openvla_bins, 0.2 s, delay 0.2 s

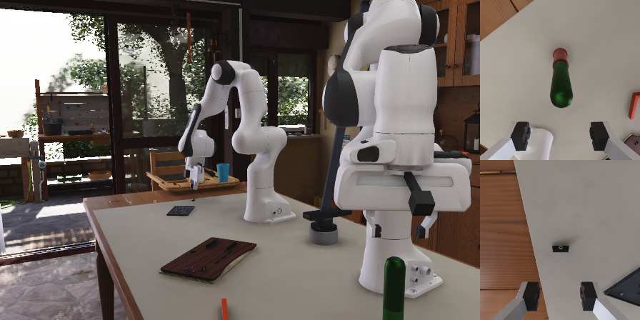R -234 132 2076, -10 99 9, 40 12 -91, 39. L 252 111 654, 1 99 14, -100 -1 8, 58. Camera 487, -1 -99 -14

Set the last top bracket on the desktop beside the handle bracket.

127 135 128 129 128 126 134 128 128 128 128 128 128 184
